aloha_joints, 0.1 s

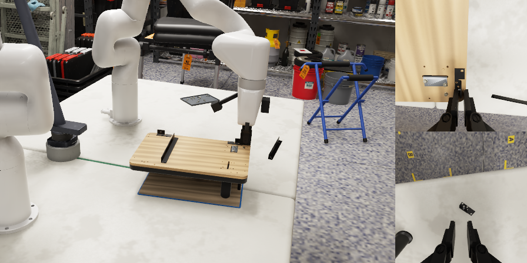R joints -65 11 -9 129 2 40 22, 190 -774 86, 0 0 -100, -99 13 0, 20. L joints 27 21 0 107 0 51 -147, 549 84 123, 0 0 -100, -11 99 0, 9. Camera 670 -1010 610, -22 89 -40, 96 26 5
[0.472, 0.368, -0.007, 1.874, 0.005, 0.895, -2.568, 0.10, -1.139, 0.195, -0.149, 2.252, 0.042, 0.696, 0.381, 0.23]

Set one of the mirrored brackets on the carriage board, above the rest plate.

[0.470, 0.347, -0.005, 1.860, 0.003, 0.927, -2.566, 0.18, -1.172, 0.193, -0.129, 2.268, 0.037, 0.681, 0.084, 0.12]
